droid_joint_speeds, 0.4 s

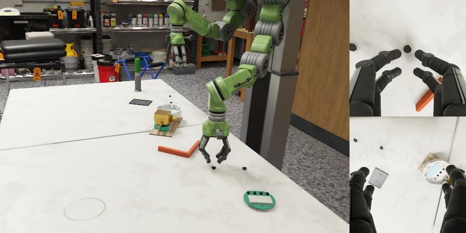R joints -10 -54 92 79 108 161 29, 361 -145 1018, 0 0 -100, 0 100 0, 126, tips 18 -74 147, 18 74 147, -18 74 147, -18 -74 147. L joints 34 -2 38 53 145 109 -89, 435 440 798, 0 0 -100, 94 -34 0, 22, tips 18 19 147, 18 -19 146, -18 -19 146, -18 19 146. Torso joints 783. Base. Camera 953 1339 1355, -35 -86 -37, -93 36 3

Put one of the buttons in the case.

[0.00, 0.00, 0.00, 0.00, 0.00, 0.00, 0.00, 0.00, 0.000, 0.000, 0.000, 0.000, 0.000, 0.000, 0.000, 0.000, 0.000, 0.000, 0.000, 0.000, 0.01, 0.01, -0.01, -0.01, 0.03, -0.02, -0.03, 0.82, 0.000, 0.000, 0.000, 0.000, 0.000, 0.000, 0.000, 0.000, 0.000, 0.000, 0.000, 0.000, 0.000, 0.000, 0.000, 0.000]
